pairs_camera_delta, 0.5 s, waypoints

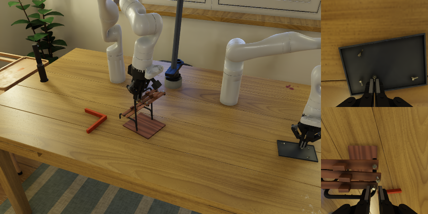R -92 -52 1147, -15 73 67, -62 46 -64, 14. L 595 147 1167, 1 82 57, -91 -22 34, 2. Camera 814, -1 -82 -57

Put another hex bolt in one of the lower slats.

R: position x=+10 y=-15 z=-13 rotation rx=-0.9 ry=+2.8 rz=+1.4 | L: position x=-5 y=-20 z=-11 rotation rx=+0.6 ry=+0.9 rz=+1.3 grip=-1
